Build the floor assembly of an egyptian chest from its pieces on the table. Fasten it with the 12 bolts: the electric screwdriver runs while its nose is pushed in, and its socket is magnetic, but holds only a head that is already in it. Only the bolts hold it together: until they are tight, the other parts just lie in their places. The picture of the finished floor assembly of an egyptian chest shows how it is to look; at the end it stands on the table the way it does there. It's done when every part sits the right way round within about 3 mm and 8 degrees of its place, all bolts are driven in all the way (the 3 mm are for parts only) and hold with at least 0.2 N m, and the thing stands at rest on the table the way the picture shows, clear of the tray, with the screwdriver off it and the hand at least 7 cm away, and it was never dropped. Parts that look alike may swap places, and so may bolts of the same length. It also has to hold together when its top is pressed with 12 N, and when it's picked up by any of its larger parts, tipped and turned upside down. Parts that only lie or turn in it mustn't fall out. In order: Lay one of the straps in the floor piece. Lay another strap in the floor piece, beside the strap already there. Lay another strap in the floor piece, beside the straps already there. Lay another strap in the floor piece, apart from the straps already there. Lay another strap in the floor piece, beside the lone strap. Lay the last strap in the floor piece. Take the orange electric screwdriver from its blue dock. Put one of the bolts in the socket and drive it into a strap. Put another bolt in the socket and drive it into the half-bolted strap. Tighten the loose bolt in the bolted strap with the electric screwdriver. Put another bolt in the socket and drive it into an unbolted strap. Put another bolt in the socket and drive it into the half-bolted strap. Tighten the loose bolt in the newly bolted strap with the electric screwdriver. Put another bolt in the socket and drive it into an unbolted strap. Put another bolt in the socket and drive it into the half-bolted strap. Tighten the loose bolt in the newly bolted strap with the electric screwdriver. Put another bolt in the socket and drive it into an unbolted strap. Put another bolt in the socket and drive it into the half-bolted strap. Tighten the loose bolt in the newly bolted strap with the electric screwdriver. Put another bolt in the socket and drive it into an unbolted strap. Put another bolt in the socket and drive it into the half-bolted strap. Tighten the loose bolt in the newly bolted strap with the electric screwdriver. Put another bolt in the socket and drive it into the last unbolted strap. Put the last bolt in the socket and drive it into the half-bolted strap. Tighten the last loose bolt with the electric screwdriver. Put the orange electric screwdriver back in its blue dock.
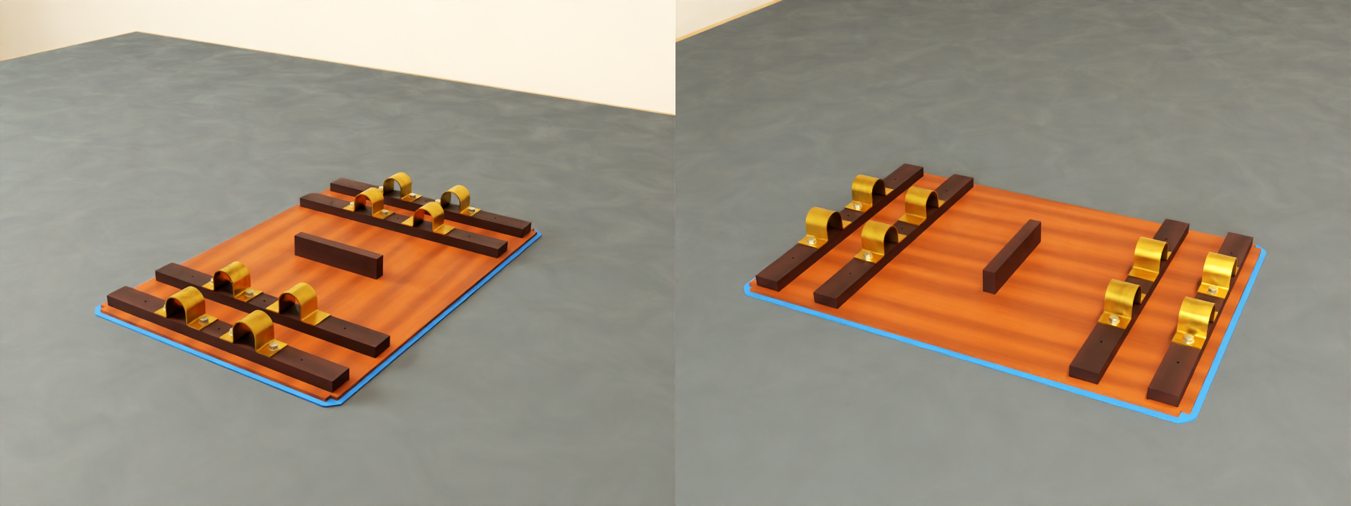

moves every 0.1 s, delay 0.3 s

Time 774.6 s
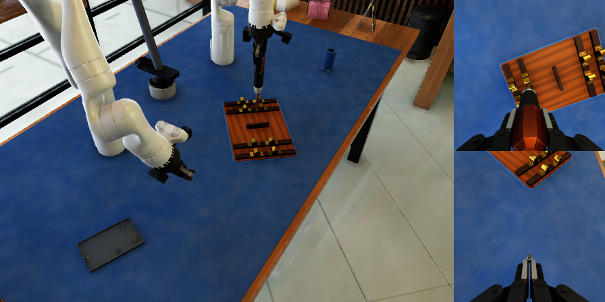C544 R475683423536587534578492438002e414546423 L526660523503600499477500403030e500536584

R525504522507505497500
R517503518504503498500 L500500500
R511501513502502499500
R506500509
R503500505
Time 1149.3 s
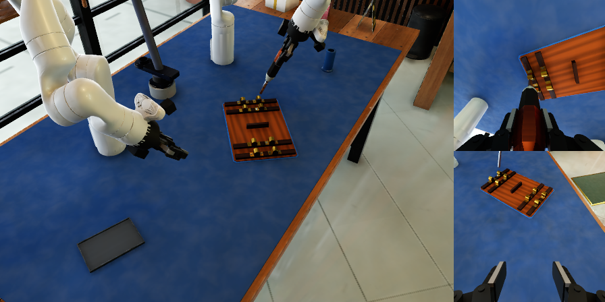C544 R467660425547577543568501426060e398541433 L541654525471593524475517405030e520548562

L485507501499500494500
L490507500500500497500
L497506500500500499500
L499504500
hold
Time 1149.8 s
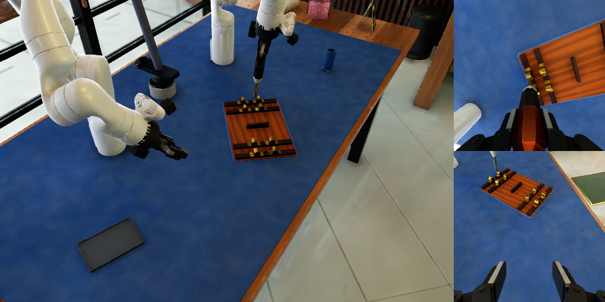C544 R467660425546577543568501426060e398541433 L527656525493597523477521405030e504541570

hold
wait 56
L500501500
L500502500
L501504500
L501505500
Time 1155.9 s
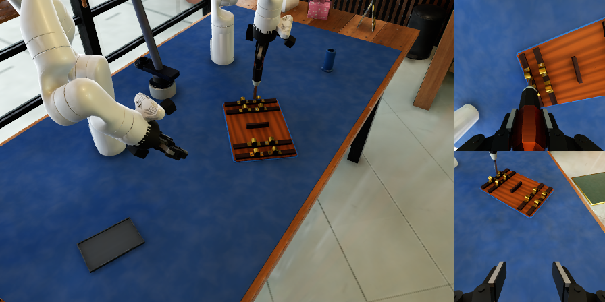C544 R467660425546577543567501426060e398540433 L526658525494597523477521405030e503541570

L501505500
L500503500
L500502500
hold
L500501501
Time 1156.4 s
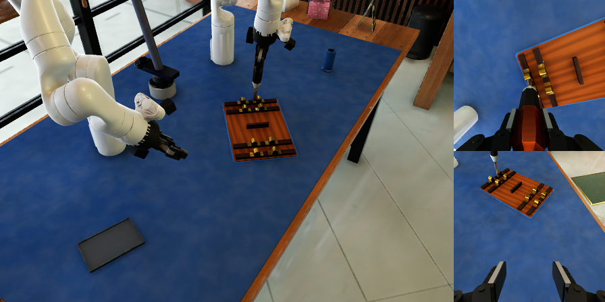C544 R467660425546577543567501426060e398540433 L526660525494597523477521405030e504542569

L500500503
L500500506498500499500
L499499509496500499500
L499499514493500499500
L498499518490500498500
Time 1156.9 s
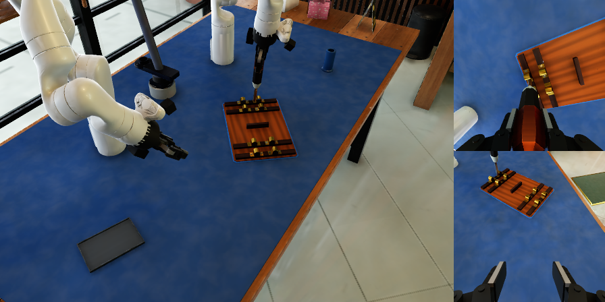C544 R467660425546577543567501426060e398540433 L526661526494597523477521405030e504542569

L498499519489500498500
L498498516491501498500
L500500508495500499500
L501502502
L501503499501500500500
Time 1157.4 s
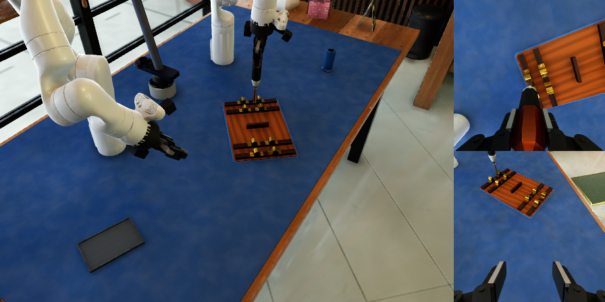C544 R467660425547577543567501426060e398541433 L525660533496600506477505403030e501535586

L501505500
L500505500
L500505500
L500505500
hold
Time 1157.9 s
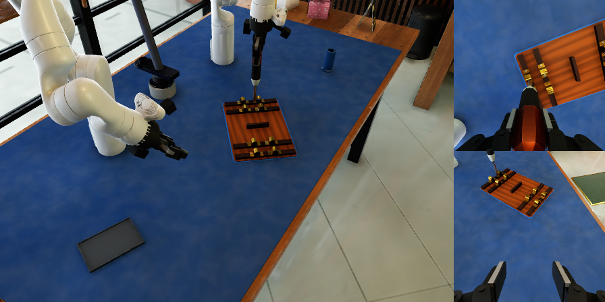C544 R467660425546577543568501426060e398540433 L525661535497600502477501403030e501534591

hold
hold
hold
hold
hold
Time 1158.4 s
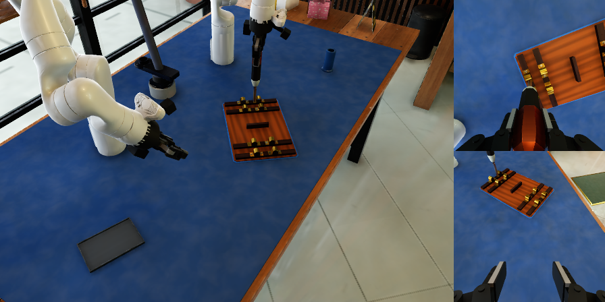C544 R467660425546577543567500426060e398540433 L525661535497600502477501403030e501534590

hold
hold
hold
hold
hold
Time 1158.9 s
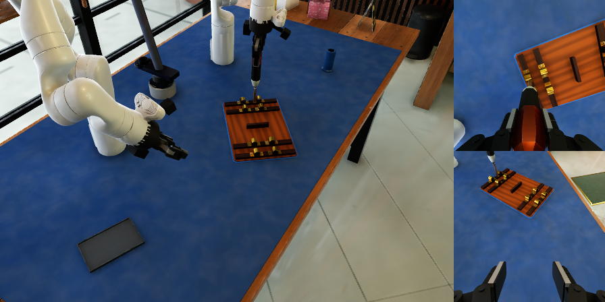C544 R467660425546577543567500426060e398540433 L525661535497600502478501403030e501534590

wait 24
L501502500
L501499500
L500498499501500498500
L497500496503500496500
L492501492505500493500e489503485
L486502489508500489500
